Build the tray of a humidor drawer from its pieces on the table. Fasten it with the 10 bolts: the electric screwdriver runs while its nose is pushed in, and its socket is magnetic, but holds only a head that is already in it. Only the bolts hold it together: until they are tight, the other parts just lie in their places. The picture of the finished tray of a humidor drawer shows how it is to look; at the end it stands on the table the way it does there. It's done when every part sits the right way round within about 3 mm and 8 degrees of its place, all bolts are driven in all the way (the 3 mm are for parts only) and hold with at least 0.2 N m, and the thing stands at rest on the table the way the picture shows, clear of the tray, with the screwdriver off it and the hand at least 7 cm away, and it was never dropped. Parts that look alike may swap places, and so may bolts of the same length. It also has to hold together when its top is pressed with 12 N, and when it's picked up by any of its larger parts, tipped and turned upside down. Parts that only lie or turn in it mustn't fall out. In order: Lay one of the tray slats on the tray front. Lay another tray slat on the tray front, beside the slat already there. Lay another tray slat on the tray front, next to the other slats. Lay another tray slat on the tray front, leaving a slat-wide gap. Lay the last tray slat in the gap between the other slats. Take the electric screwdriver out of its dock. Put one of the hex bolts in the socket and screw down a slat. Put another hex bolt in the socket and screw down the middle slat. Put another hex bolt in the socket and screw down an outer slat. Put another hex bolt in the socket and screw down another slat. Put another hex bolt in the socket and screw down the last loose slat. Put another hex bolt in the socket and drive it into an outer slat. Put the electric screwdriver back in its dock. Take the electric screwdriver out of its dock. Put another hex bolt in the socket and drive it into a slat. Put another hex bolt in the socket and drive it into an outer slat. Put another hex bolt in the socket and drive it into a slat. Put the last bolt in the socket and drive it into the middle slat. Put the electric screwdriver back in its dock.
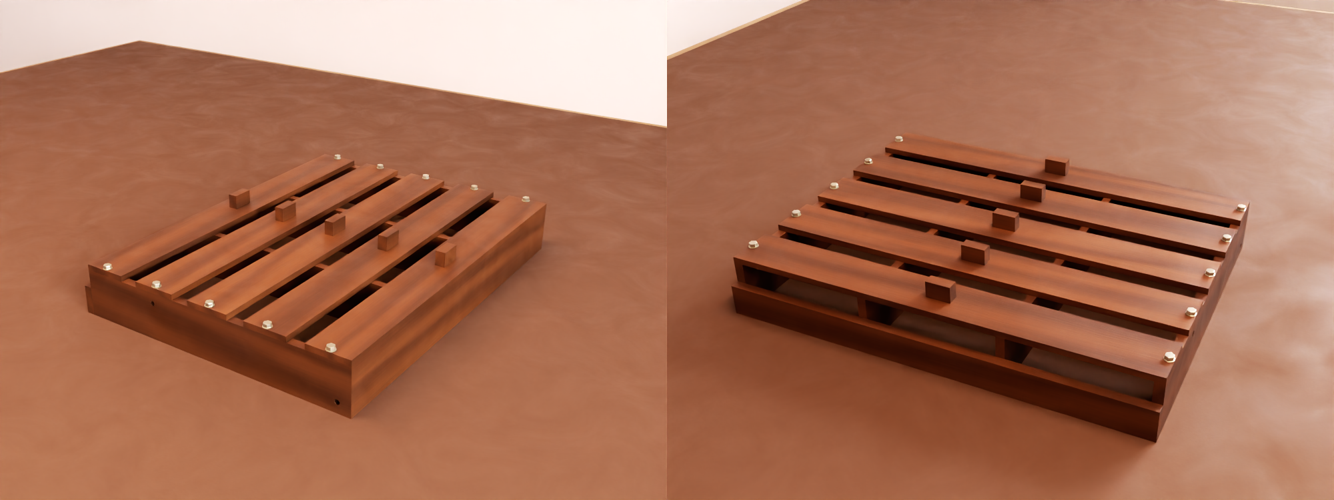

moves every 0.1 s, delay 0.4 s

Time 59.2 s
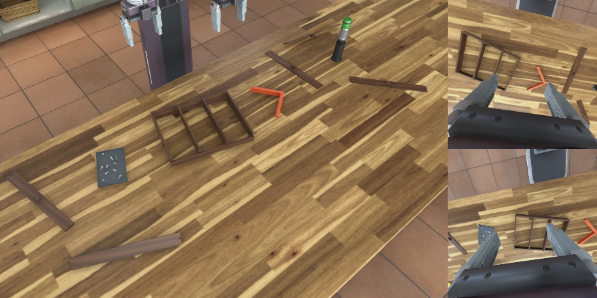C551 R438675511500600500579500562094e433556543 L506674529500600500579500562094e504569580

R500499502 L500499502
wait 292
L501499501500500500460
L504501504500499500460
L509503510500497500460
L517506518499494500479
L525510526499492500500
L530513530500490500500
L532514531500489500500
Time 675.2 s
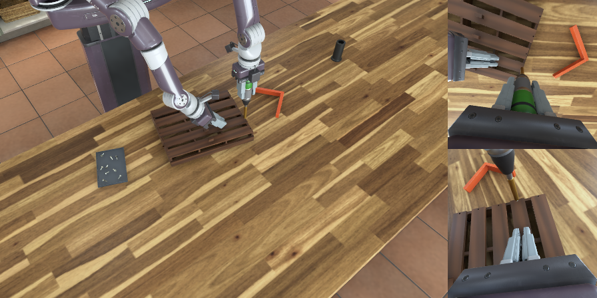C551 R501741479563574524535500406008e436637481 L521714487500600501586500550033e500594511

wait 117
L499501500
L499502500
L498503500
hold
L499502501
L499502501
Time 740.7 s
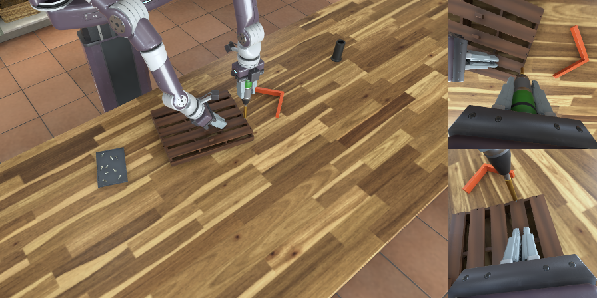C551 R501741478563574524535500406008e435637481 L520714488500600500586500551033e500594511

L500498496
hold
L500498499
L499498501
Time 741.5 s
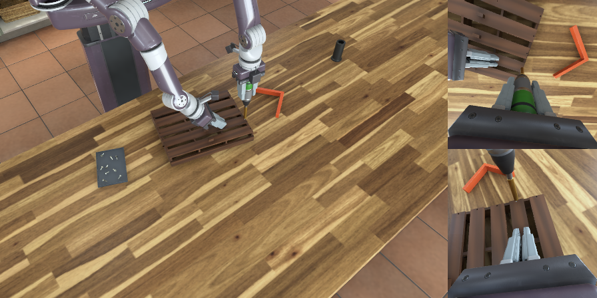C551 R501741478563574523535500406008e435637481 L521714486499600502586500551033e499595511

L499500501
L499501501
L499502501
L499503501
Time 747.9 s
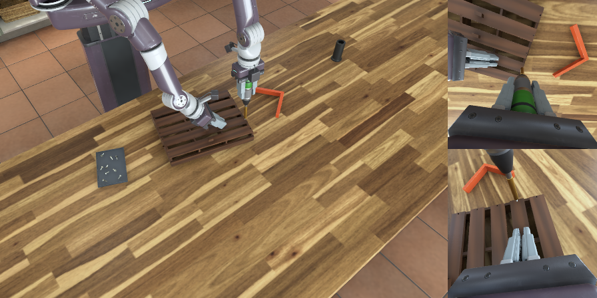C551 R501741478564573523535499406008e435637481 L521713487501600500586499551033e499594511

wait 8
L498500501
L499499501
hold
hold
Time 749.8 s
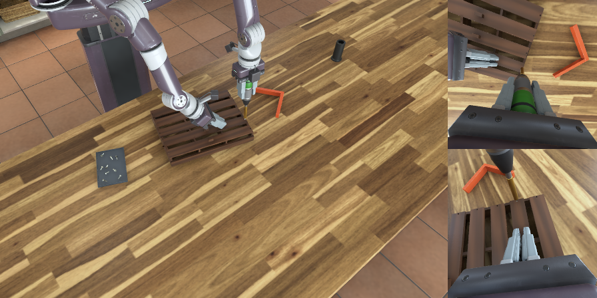C551 R501741478564573523535499406008e435637481 L521713487500600500586500551033e499594511

hold
hold
hold
hold
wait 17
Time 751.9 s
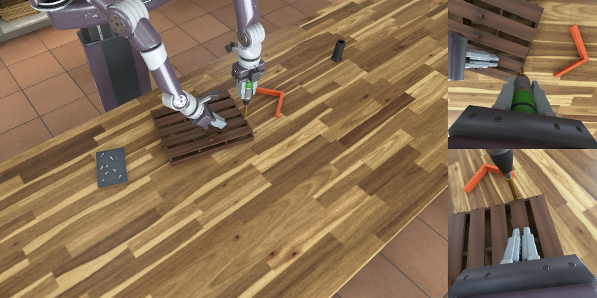C551 R501741478564573523535499406008e435637481 L521713487500600500586500551033e499594511

hold
hold
hold
hold
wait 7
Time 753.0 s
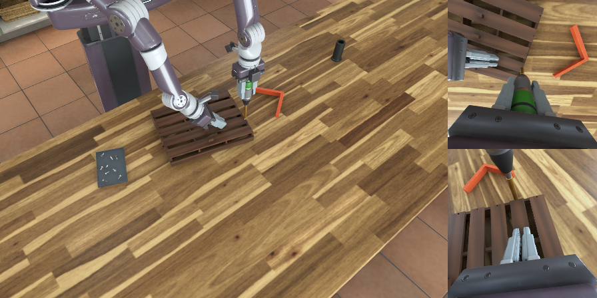C551 R501741478564573523535499406008e435637481 L521713487500600500586500551033e499594511

hold
hold
hold
hold
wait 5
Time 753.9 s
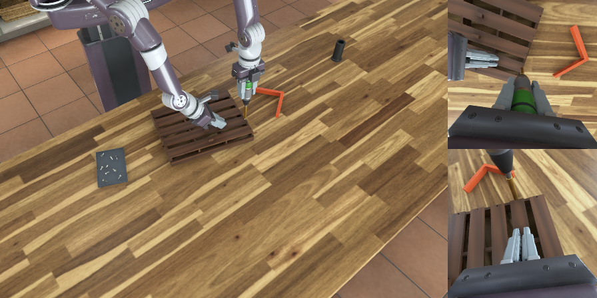C551 R501741478564573523535499406008e435637481 L521713487500600501586500551033e499594511

hold
hold
hold
hold
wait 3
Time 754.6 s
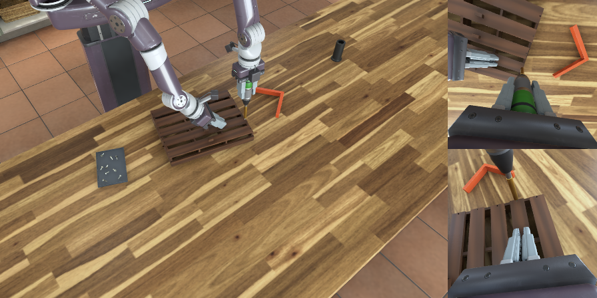C551 R501741478564573523535499406008e435637481 L521713487500600501586500551033e499594511

L499498501
hold
hold
hold
hold
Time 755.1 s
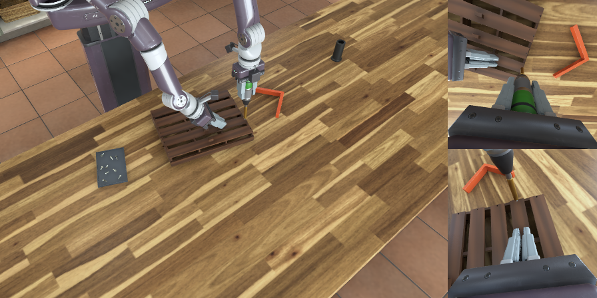C551 R501741478564573523535499406008e435637481 L521714487500600500586500551033e500594511

hold
hold
hold
hold
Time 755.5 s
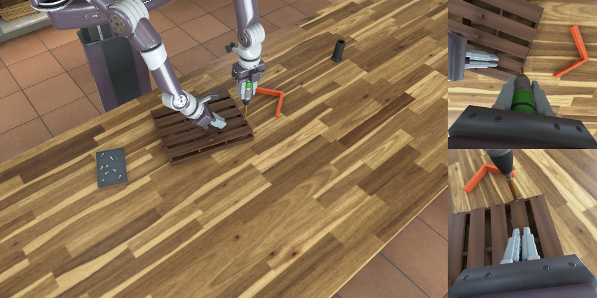C551 R501741478564573523535499406008e435637481 L521714487500600500586500551033e500594511

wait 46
L499498501501500500500
hold
hold
hold
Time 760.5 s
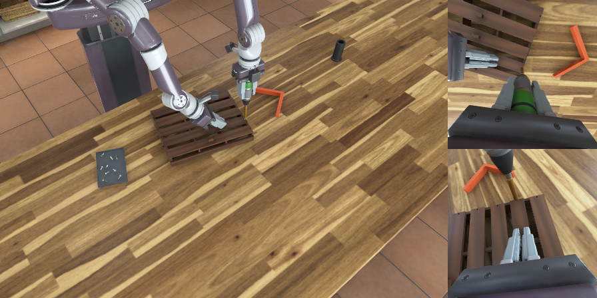C551 R501741478564573523535499406008e435637481 L521714487500600500586500551033e500594511

hold
hold
hold
hold
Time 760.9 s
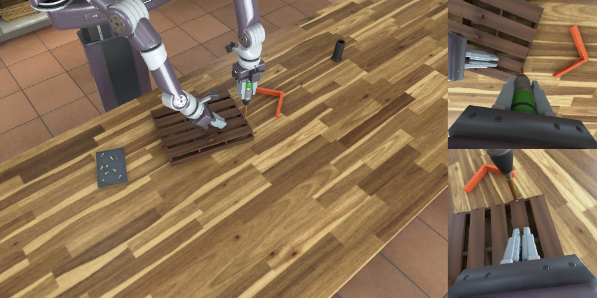C551 R501741478564573523535499406008e435637481 L521714487500600501586500551033e500594511

hold
hold
hold
hold
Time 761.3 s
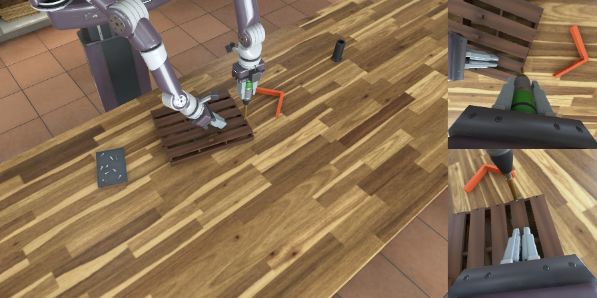C551 R501741478564573523535499406008e435637481 L521714487500600501586500551033e500594511

hold
hold
hold
hold
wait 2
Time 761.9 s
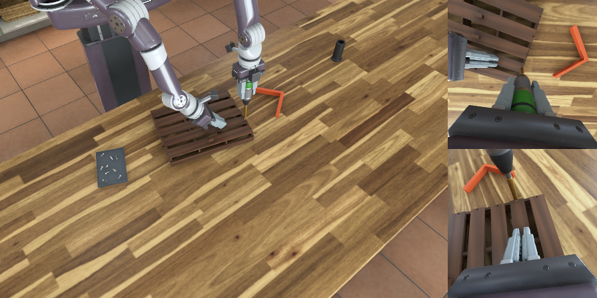C551 R501741478564573523535499406008e435637481 L521714487500600501586500551033e500594511

hold
hold
hold
hold
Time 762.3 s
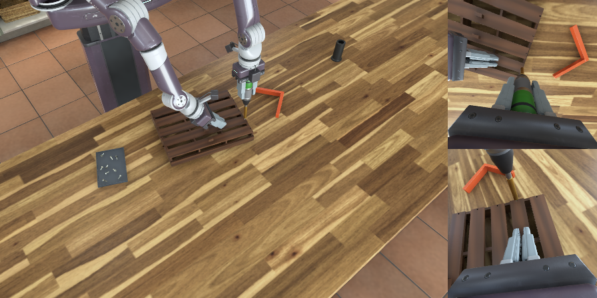C551 R501741478564573523535499406008e435637481 L521714487500600501586500551033e500594511

hold
hold
hold
hold
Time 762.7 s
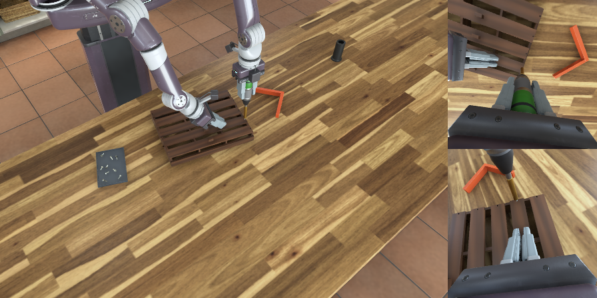C551 R501741478564573523535499406008e435637481 L521714487500600501586500551033e500594511

hold
hold
hold
hold
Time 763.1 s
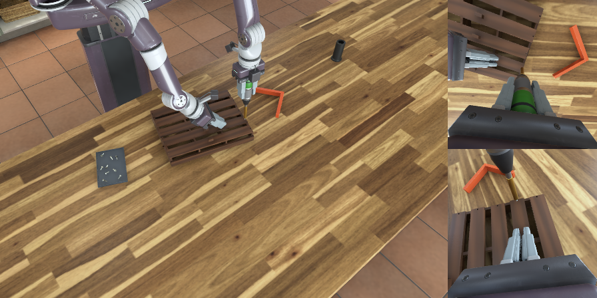C551 R501741478564573523535499406008e435637481 L521714487500600501586500551033e500594511

hold
hold
hold
hold
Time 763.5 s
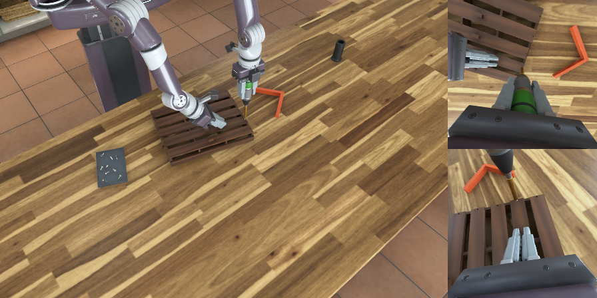C551 R501741478564573523535499406008e435637481 L521714487500600501586500551033e500594511

hold
hold
hold
hold
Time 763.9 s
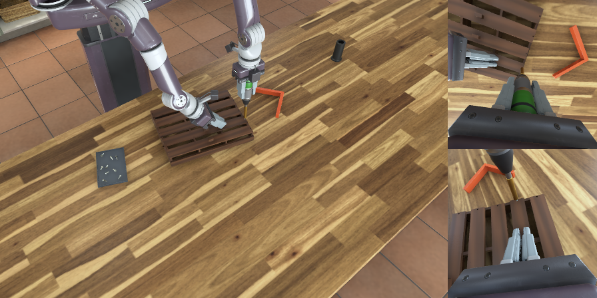C551 R501741478564573523535499406008e435637481 L521714487500600501586500551033e500594511

hold
hold
hold
hold
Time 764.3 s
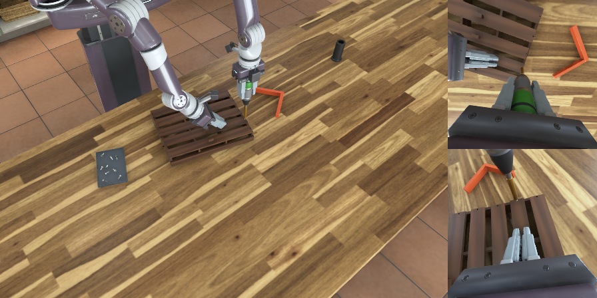C551 R501741478564573523535499406008e435637481 L521714487500600501586500551033e500594511

hold
hold
hold
hold
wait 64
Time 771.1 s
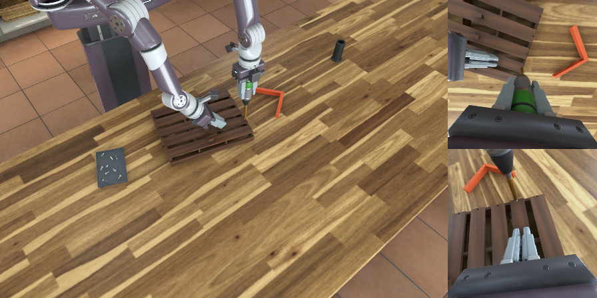C551 R501741478564573523535499406008e435637481 L521714487500600501586500551033e500594511

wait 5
R497502502
R497500502 L499499500
R498498502 L499498500
R499497501
hold
L498497501
R498498501
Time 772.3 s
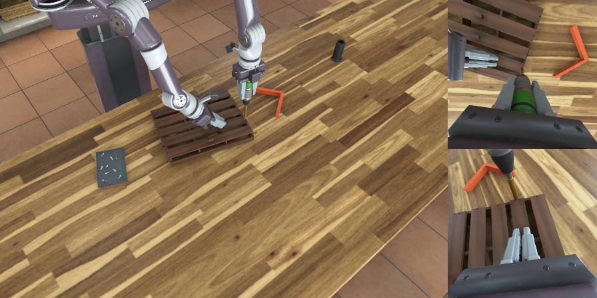C551 R500741478563574523535500406008e436637481 L521714487500600501586500551033e500595511

L498498501499500500500
hold
L498498501
hold
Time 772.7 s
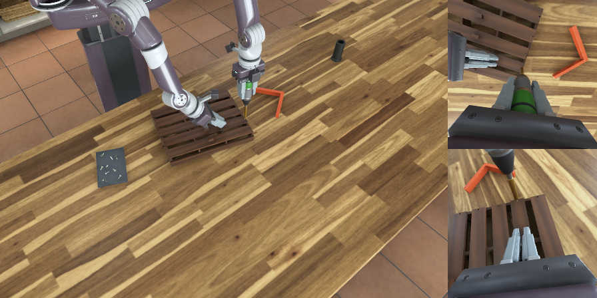C551 R501740479563574523535500406008e436636481 L521714487500600501586499551033e499594511

hold
hold
hold
hold
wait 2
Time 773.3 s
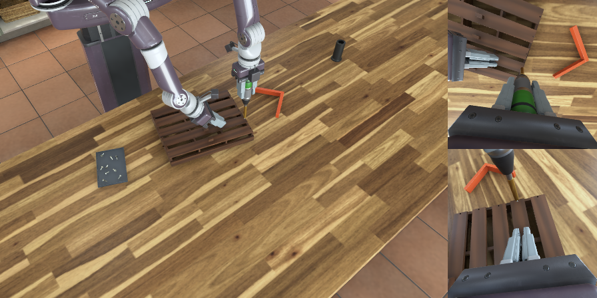C551 R500740479563574523535500406008e436636481 L520714487500600501586500551033e499594511

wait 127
L499498501501500500500
hold
hold
L499499501
hold
L498499501
L498499500
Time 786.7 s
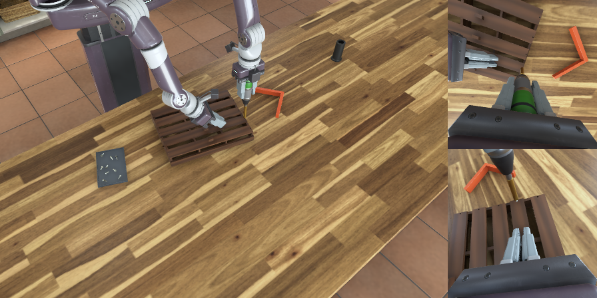C551 R500740479563574523535500406008e436636481 L521714488499600501586500551033e500594511

hold
hold
hold
hold
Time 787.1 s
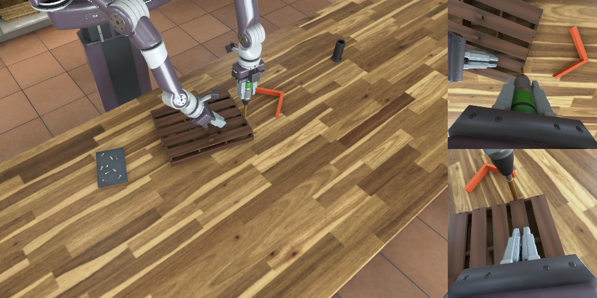C551 R500740479563574523535500406008e436636481 L520714488500600501586500551033e500595511

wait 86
R499500500
R498502500
R498503500
R499502500
R499503500
R499504500
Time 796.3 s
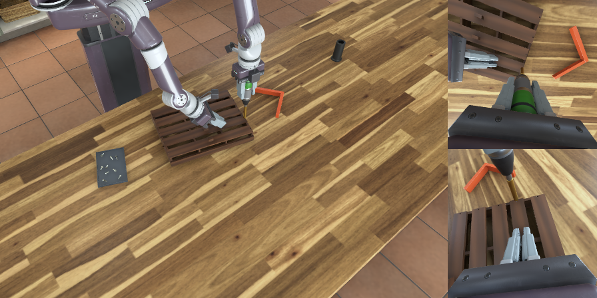C551 R500741479563574523535500406008e436636481 L520714488500600502586500551033e500595511

hold
hold
hold
hold
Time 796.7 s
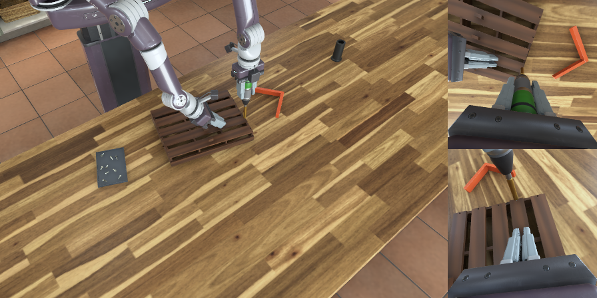C551 R500741479563574524535500406008e436637481 L520714488500600501586499551033e500595511

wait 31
L499500500
L499501500
L499502500
L499503500
L499503500
hold
hold
hold
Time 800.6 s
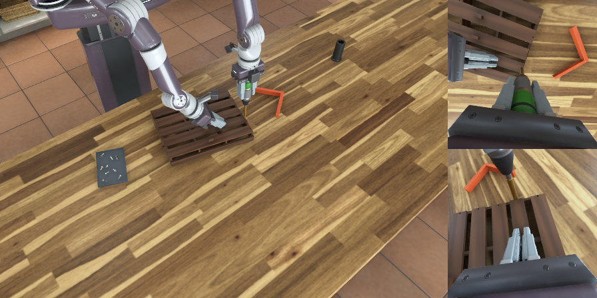C551 R500741479563574524535500406008e435637481 L520714488500600502586499551033e500595511

L499502501
hold
hold
hold
